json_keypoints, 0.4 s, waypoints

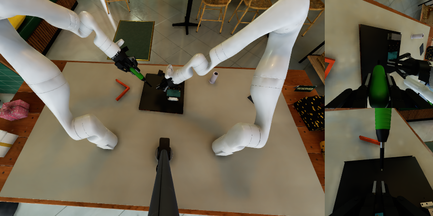R 409 47 101, 10 65 -76, 99 -16 -1, 8. L 445 199 202, -6 -57 -82, -1 -82 57, 31. Camera -97 3 805, 45 2 -89, 5 -100 0
{"right": {"points": [398.0, -31.0, 191.7, 395.7, 49.0, 101.2, 423.3, 44.6, 100.9]}, "left": {"points": [452.5, 267.9, 300.0, 444.5, 178.5, 216.3, 445.2, 220.3, 187.1]}}

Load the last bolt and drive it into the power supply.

{"right": {"points": [407.4, -144.2, 227.0, 400.0, -94.4, 117.1, 428.7, -99.0, 116.9]}, "left": {"points": [502.9, 119.9, 327.2, 501.1, 67.3, 217.4, 502.8, 107.3, 206.1]}}
